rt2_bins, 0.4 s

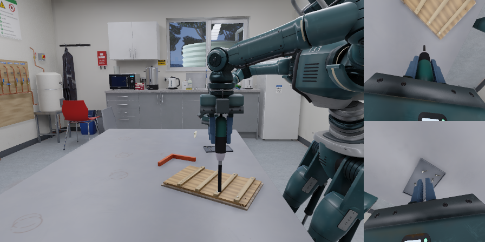R 453 -291 71, 0 0 -100, 79 -61 0, 8. L 468 321 233, 0 0 -100, -100 1 0, 30. Base. Camera 529 948 404, 7 -98 -19, -100 -7 -1

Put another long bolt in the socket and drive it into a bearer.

0 132 128 119 128 128 230 234 128 128 128 128 128 128 255 128 128 128
